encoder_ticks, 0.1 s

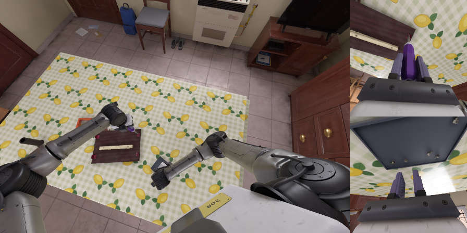R joints 24 8 -95 94 14 -105 -24, 218 3 47, 17 -35 -92, 90 43 1, 22. L joints 72 27 -102 90 72 -70 54, 513 107 207, 1 -1 -100, -23 -97 1, 29. Torso joints 512. Base. Camera 209 -27 875, 32 -17 -93, -48 -88 0
2321,2144,972,3122,2210,848,1778,22,2866,2358,890,3076,2872,1250,2667,29,512,0,0,2048

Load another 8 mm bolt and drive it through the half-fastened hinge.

2320,2143,971,3117,2209,852,1778,9,2866,2358,891,3073,2873,1251,2663,0,512,0,0,2048
